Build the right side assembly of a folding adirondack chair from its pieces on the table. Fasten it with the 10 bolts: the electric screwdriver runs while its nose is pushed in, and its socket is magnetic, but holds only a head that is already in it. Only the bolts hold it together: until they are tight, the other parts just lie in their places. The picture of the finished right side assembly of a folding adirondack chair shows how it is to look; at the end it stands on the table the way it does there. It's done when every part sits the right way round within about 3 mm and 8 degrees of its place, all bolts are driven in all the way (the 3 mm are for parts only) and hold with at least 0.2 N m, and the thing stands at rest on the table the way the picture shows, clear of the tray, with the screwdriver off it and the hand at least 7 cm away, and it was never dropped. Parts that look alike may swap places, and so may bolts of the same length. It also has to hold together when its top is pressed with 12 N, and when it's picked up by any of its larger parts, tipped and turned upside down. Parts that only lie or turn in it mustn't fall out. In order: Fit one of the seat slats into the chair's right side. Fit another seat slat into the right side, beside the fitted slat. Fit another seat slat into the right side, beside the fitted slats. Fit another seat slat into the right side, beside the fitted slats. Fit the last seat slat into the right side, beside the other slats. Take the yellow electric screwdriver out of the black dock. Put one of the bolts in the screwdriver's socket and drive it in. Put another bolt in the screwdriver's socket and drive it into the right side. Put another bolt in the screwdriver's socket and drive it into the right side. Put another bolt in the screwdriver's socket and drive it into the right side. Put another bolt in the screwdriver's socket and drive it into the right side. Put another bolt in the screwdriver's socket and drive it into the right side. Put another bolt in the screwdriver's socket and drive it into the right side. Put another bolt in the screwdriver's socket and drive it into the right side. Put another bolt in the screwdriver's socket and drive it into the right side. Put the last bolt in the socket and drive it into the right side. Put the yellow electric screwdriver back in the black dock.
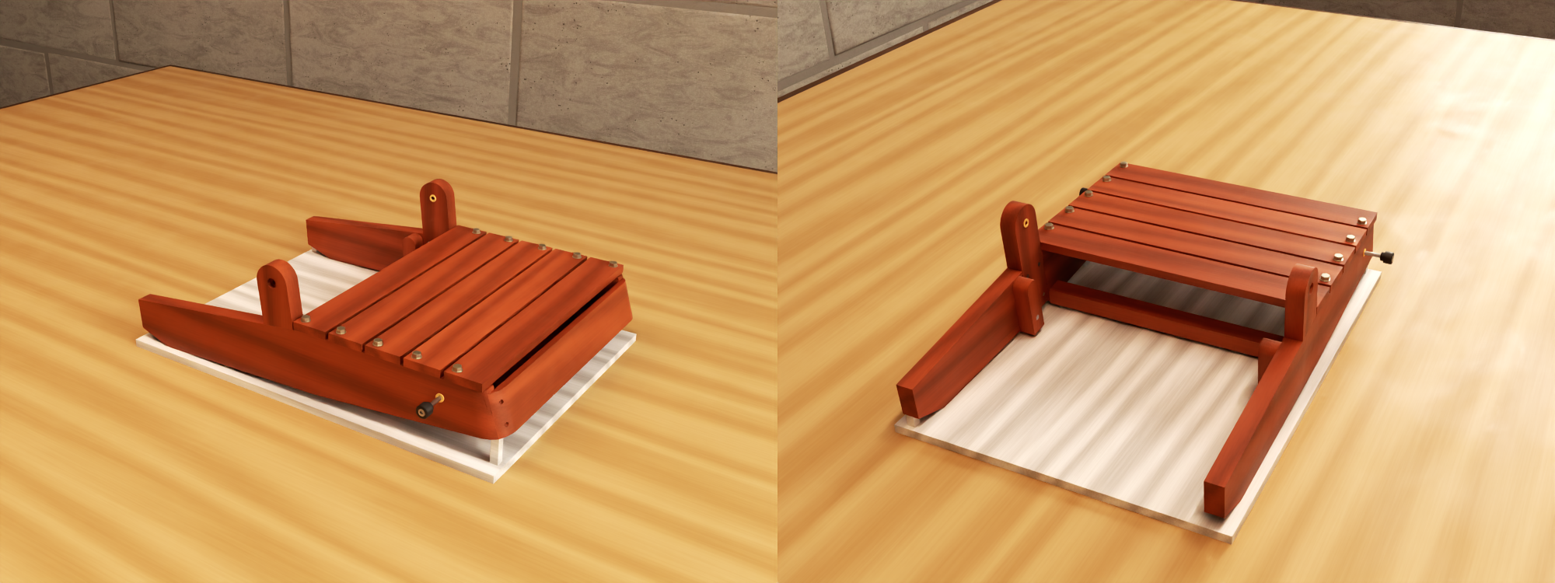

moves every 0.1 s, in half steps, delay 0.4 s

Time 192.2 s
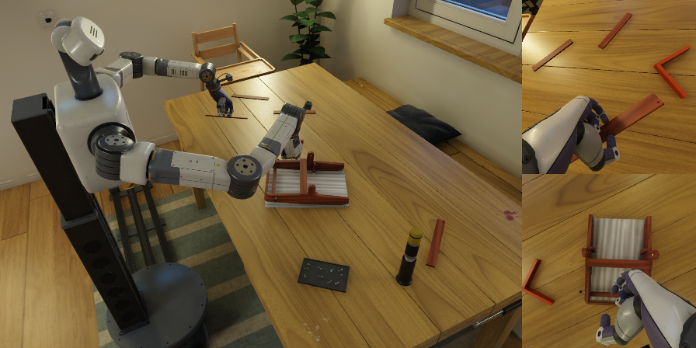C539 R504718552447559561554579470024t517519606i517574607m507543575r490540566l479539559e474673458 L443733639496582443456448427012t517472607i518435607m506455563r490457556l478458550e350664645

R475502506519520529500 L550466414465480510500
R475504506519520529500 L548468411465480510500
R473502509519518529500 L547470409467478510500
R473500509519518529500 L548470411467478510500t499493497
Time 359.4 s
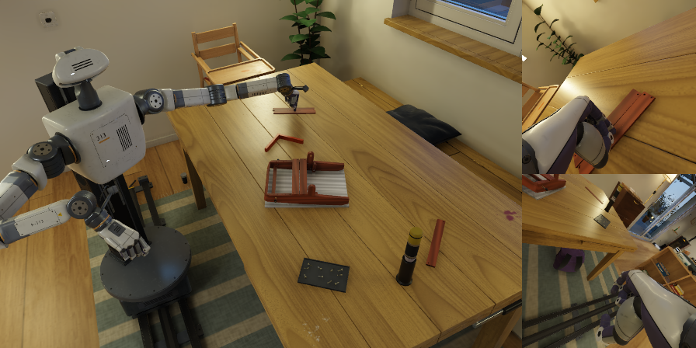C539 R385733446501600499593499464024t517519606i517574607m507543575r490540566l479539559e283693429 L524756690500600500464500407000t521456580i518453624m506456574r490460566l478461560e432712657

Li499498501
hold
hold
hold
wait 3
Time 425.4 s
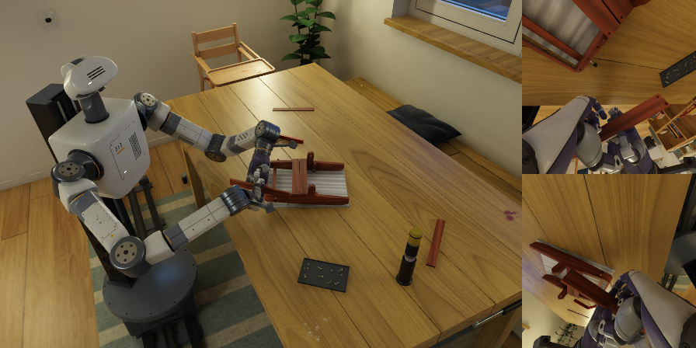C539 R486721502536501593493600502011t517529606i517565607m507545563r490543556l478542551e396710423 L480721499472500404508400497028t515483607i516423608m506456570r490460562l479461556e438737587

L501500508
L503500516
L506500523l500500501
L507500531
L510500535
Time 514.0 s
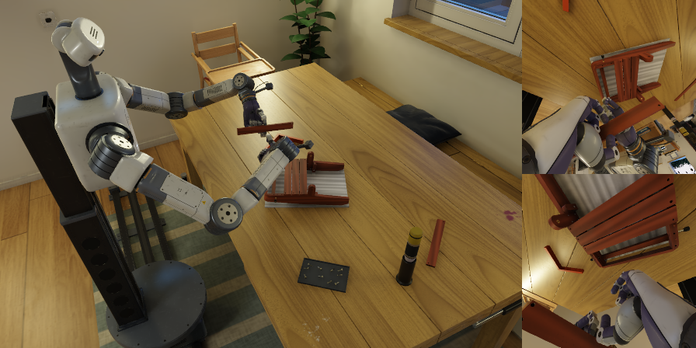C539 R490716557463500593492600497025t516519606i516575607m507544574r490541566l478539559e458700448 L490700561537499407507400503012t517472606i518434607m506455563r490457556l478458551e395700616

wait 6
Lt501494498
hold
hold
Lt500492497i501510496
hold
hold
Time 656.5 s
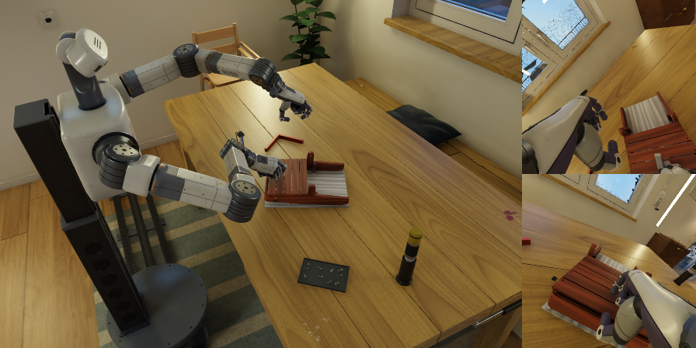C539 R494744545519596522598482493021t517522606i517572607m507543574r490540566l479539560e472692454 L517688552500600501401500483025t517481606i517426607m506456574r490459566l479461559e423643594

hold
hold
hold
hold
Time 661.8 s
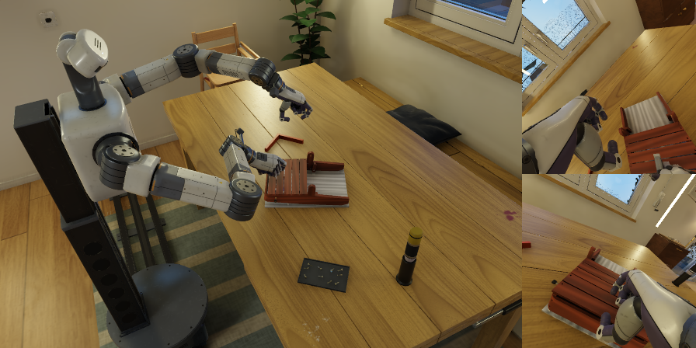C539 R494741546519596522598482493021t517522606i517572607m507543574r490540566l479539560e472690454 L517688552500600500401500483025t517481606i517426607m506456574r490459566l479461559e423643594

R493432422489468506500
R494432416487464506500
R494432414485462507500e479434390
R493434412485462505500
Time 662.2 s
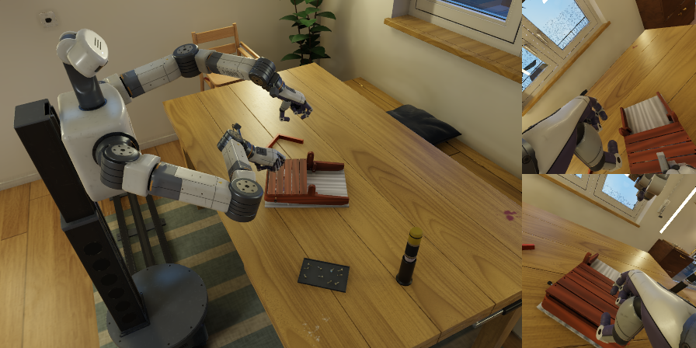C539 R493730539517597520598482503021t517522606i517572607m507543574r490540566l479539560e474684448 L517688552500600500401500483025t517481606i517426607m506456574r490459566l479461559e423643594

R491434408485462507500
R493434408485464507500
R493434410487464506500
R493442420487466504500e442458423
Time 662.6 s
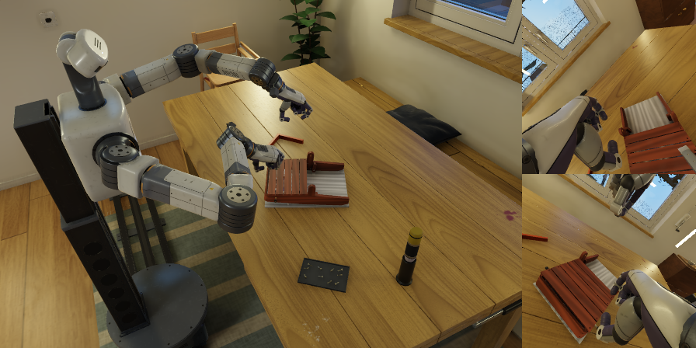C539 R492717522509599514595487529021t517522606i517572607m507543574r490540566l479539560e472672427 L517688551500600500401500483025t517481606i517426607m506456574r490459566l479461559e423643594

R495452432489470504500
R496464452490478504500
R496476466494486503500
R499484482
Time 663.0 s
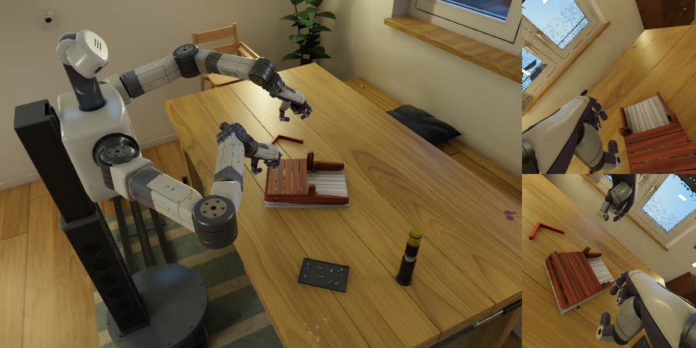C539 R490704503503600506585494552021t517522606i517572607m507543574r490540566l479539560e462662406 L517688551500600500401500483025t517481606i517426607m506456574r490459566l479461559e423643594

hold
hold
hold
hold
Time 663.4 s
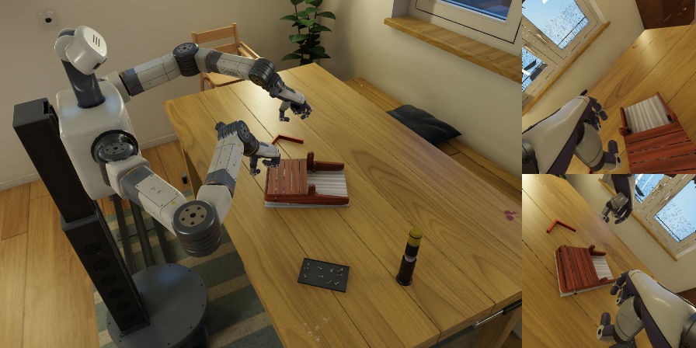C539 R489697494501600500577499564021t517522606i517572607m507543574r490540566l479539560e454657397 L517688551500600500401500483025t517481606i517426607m506456574r490459566l479461559e423642594

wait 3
B500496497
R500500500500498500500 B500490493
B500482487
B500475482
B500468477
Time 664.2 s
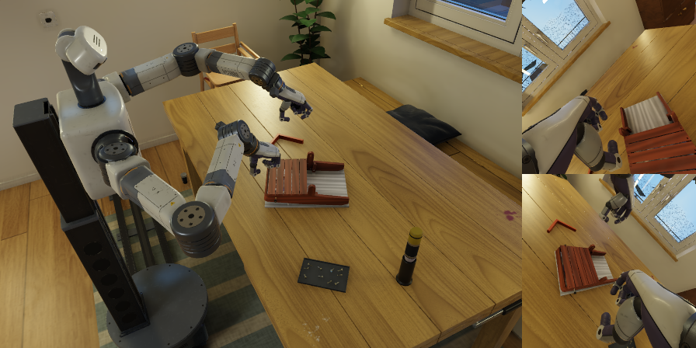C539 R489697494501600500577499564021t517522606i517572607m507543574r490540566l479539560e453657396 L517688551500600501401500483025t517481606i517426607m506456574r490459566l479461559e423642594

B500461472
B501455467
B503448463
B505443460
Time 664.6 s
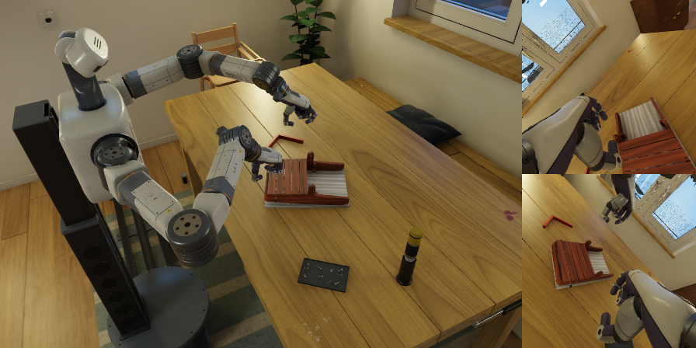C539 R491696484501600500579499562021t517522606i517572607m507543574r490540566l479539560e452657387 L521688541500600500401500486025t517481606i517426607m506456574r490459566l479461559e429642586

B507438456
B509436454
B512432451
B515430450
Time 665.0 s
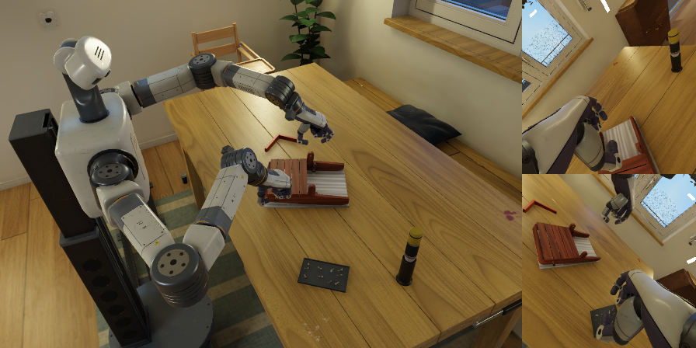C539 R496696454501600500584499554021t517522606i517572607m507543574r490540566l479539560e449657362 L532688508500600500400500496025t517481606i517426607m506456574r490459566l479461559e444642562

B518428449
B520428448
B523429448
B526431448
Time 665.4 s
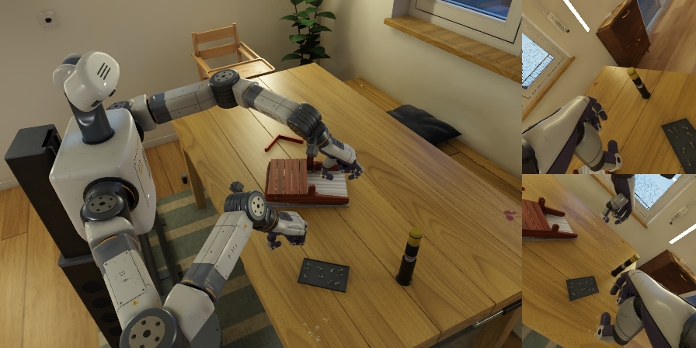C539 R503697412501600500591499542021t517522606i517572607m507543574r490540566l479539560e444657327 L545688460500600501400500509025t517481606i517426607m506456574r490459566l479461559e466642526

B527434451
B528439453
B529443454
B529447457
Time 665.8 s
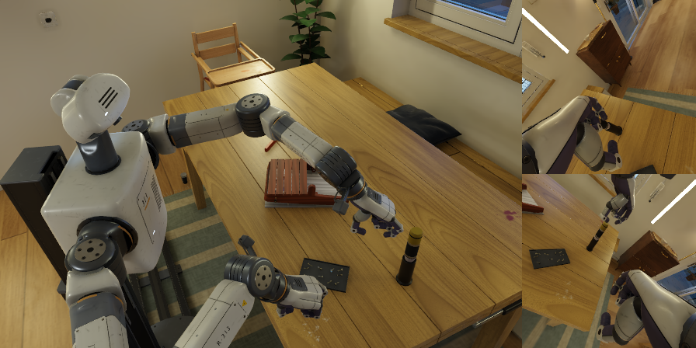C539 R508697364501600500596499528021t517522606i517572607m507543574r490540566l479539560e437657289 L557688406500600501403500524025t517481606i517426607m506456574r490459566l479461559e488642482

B528453461
B526458465
B524465469
B521471473
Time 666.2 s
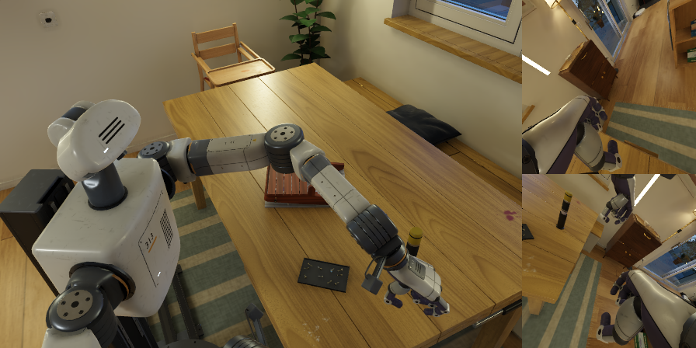C539 R510697321501600500599499514021t517522606i517572607m507543574r490540566l479539560e429657257 L565688356500600501407500537025t517481606i517426607m506456574r490459566l479461559e507642441

B517477478
B514482483
B510488489
B505494494
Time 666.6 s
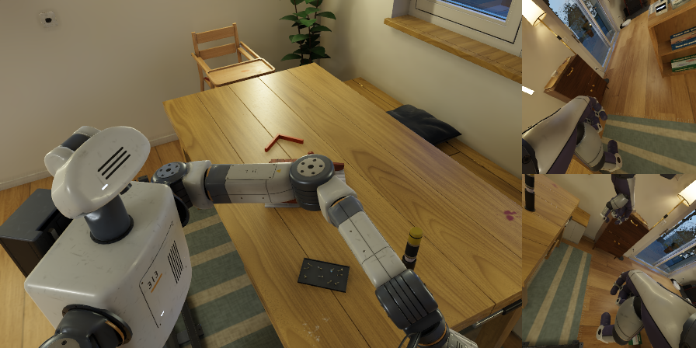C539 R510697290501600500600499504021t517522606i517572607m507543574r490540566l479539560e422657235 L568688319500600501412500547025t517481606i517426607m506456574r490459566l479461559e520642410

hold
hold
hold
hold
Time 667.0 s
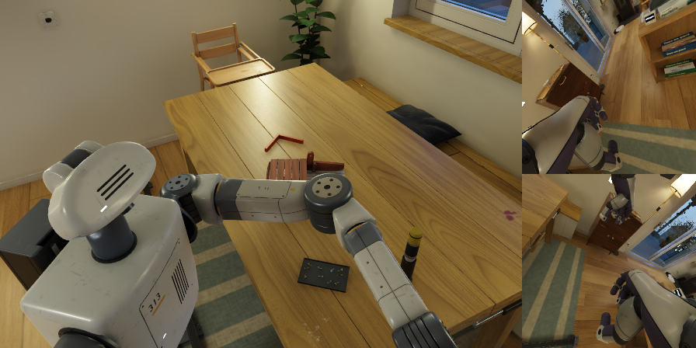C539 R509697276501600500600499499021t517522606i517572607m507543574r490540566l479539560e419657226 L568688301500600501414500552025t517481606i517426607m506456574r490459566l479461559e525642395

hold
hold
hold
hold
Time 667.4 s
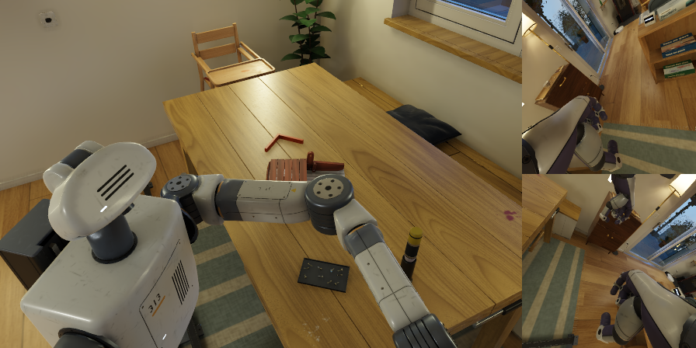C539 R509696276501600500600499498021t517522606i517572607m507543574r490540566l479539560e418657225 L568687301500600500414500552025t517481606i517426607m506456574r490459566l479461559e525642394

hold
hold
hold
hold
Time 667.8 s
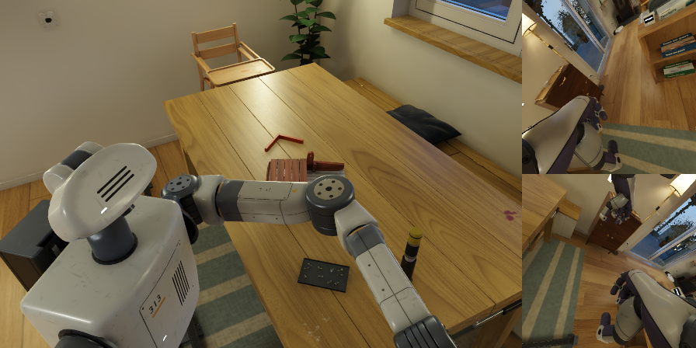C539 R509697275501600500600499498021t517522606i517572607m507543574r490540566l479539560e418657225 L568688301500600500414500552025t517481606i517426607m506456574r490459566l479461559e526642394

Lt501499501i499498501m500500501
Lt516493505i500484507m499500513r500501504l500500501
Lt539472502i502458506m498481540r499498525l500501512
Lt548453491i512441493m498432549r494464552l494485537
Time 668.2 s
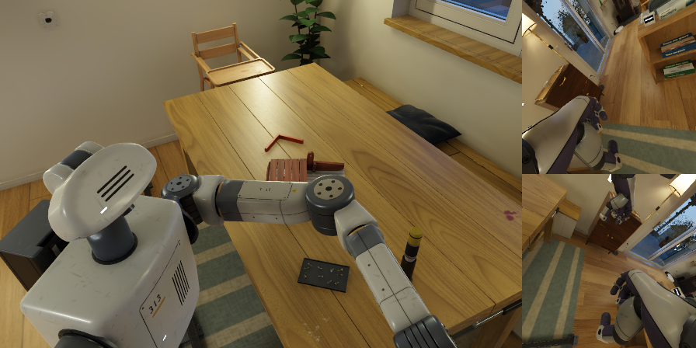C539 R509697275501600500600499498021t517522606i517572607m507543574r490540566l479539560e418657225 L568688301500600500414500552025t517481606i517426607m506456574r490459566l479461559e526642394

Lt536441475i516448480m500393513r489411538l480445541
Lt516457477i511470480m501410486r488397501l473421514
Lt502476485i508489488r492428475l477435489
Lt496490495i504496495m501485485r498476482l491468481
Lt498495497r500493492l497488488
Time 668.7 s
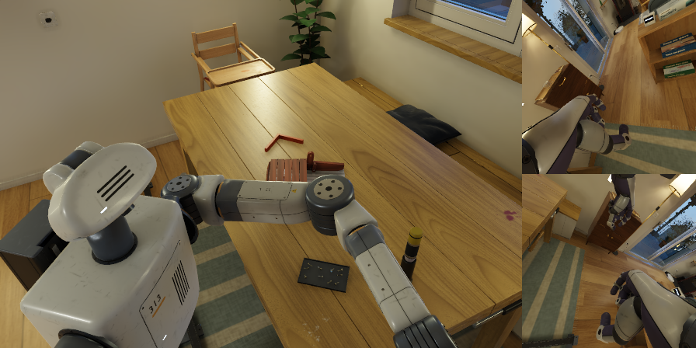C539 R509697275501600500600499498021t517522606i517572607m507543574r490540566l479539560e418657225 L568688301500600500414500552032t554458610i519384614m504437616r489456594l479461575e526642394

Lt498498499l499494493
hold
hold
hold
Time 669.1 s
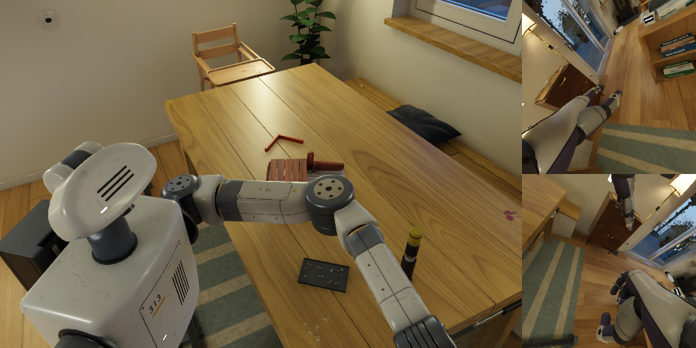C539 R509697275501600500600499498021t517522606i517572607m507543574r490540566l479539560e418657225 L568688301500600500414500552049t571414587i533355594m505347602r477355597l451382589e526642394

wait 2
L501498504
L502492510496500501500
L504482524492498499500
L509468543486496500500
L513456565480496501500
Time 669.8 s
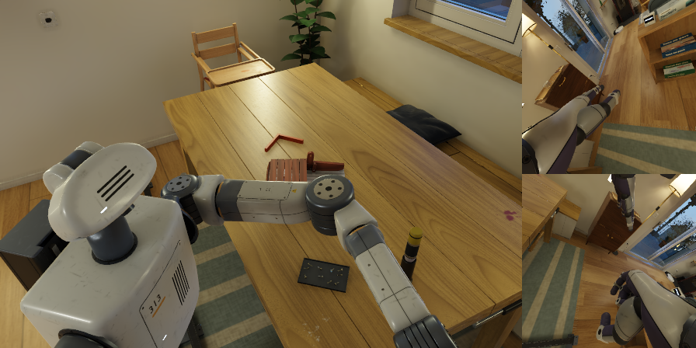C539 R509697275501600500600499498021t517522606i517572607m507543574r490540566l479539560e418657225 L568688301500600500414500552049t569412586i534354593m506343598r477352593l450376581e526642394

L516448582472494503500
L518444596468494501500e506498631
L521444602466494502500
L520450604466494504500
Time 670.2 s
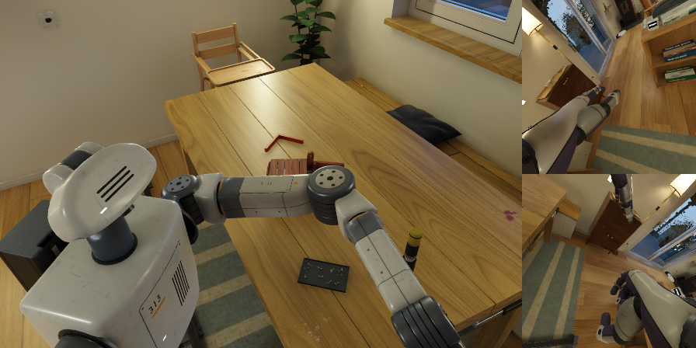C539 R509697275501600500600499498021t517522606i517572607m507543574r490540566l479539560e418657225 L570683306500600494414504550049t569412586i534354593m506343598r477352593l450376582e527641401

L520462606464492504500
L520474608462492502500e471534629
L521484614462492502500
L522490616462492502500
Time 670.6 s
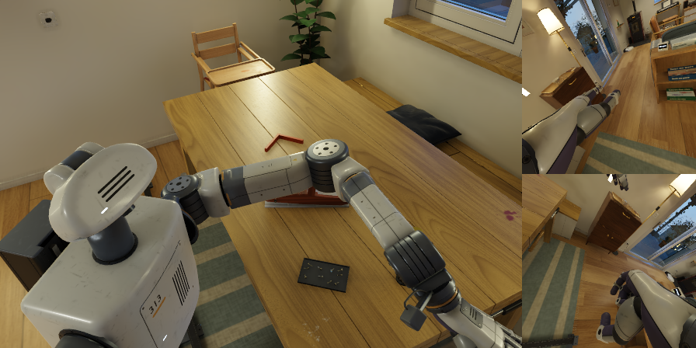C539 R509697276501600500600499498021t517522606i517572607m507543574r490540566l479539560e418657225 L573672324501596472412514545049t569412586i534354593m506343598r477352593l450376582e528641426

L520498618460492503500
L520504616460492503500
L520512620460492503500e427534598
Re502504500 L522516618460492503500
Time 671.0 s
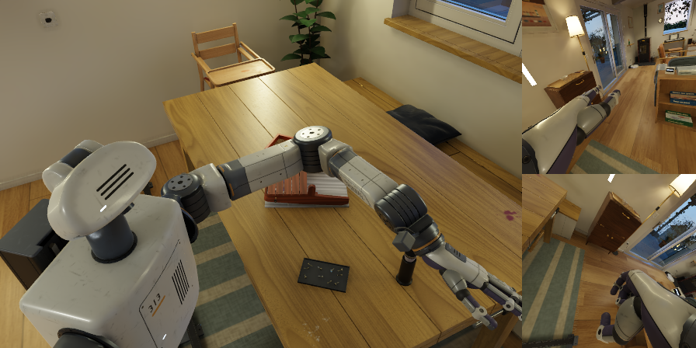C539 R509697275501600500600499498021t517522606i517572607m507543574r490540566l479539560e418656225 L577667346502586448409523535049t569412586i534354593m506343598r477352593l450376582e523647451

L521518614460494503500e431528571
L520524606462494502500
L521524598466492502500
L517532588468492503500
